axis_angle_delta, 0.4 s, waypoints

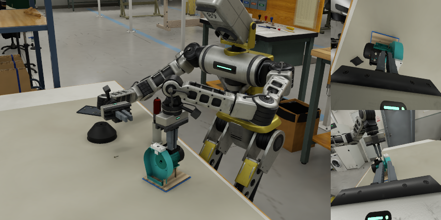R 528 -107 173, 17 99 3, 99 -17 0, 10. L 515 121 144, 0 1 -100, 100 9 0, 6. Base. Camera 1278 920 724, -62 -68 -38, -74 67 1

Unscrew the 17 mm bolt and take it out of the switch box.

right position: 0.0 0.0 0.1
left position: 0.0 0.0 0.3; rotation: 0.00 0.00 1.00 2.5; gripper: 0.5
base: 0.0 0.0 0.0
